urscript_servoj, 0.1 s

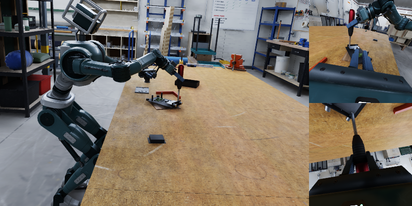R joints 91 39 -80 99 -129 68 -124, 627 -135 174, 78 13 -61, -16 99 0, 34. L joints 47 57 -56 117 -50 18 -64, 466 62 133, 37 -93 -5, -93 -37 -5, 12. Torso joints 222. Base. Camera 413 -1718 511, 4 95 -30, 100 -2 6
servoj([1.5970, 0.6809, -1.4040, 1.7348, -2.2514, 1.1801, -2.1576]) # right
rq_move(177) # right
servoj([0.8117, 0.9958, -0.9807, 2.0475, -0.8787, 0.3144, -1.1154]) # left
rq_move(227) # left
set_torso([0.222])
set_base([0.000, 0.000, 0.0000])

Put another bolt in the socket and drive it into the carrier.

servoj([1.5922, 0.6846, -1.4054, 1.7454, -2.2652, 1.1759, -2.1462]) # right
rq_move(255) # right
set_base([0.000, 0.000, 0.0002])
